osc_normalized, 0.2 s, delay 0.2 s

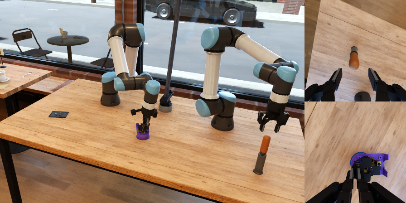R 429 4 852, -8 -18 -98, -87 -46 15, 7. L 472 651 1025, -1 -3 -100, 35 -94 2, 62. Camera 1699 484 1664, -85 -30 -43, -34 94 4

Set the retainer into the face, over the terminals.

[0.000, -0.001, 0.000, 0.000, 0.000, 0.000, 1.00, 0.000, -0.001, 0.000, 0.003, 0.000, -0.007, -0.45]
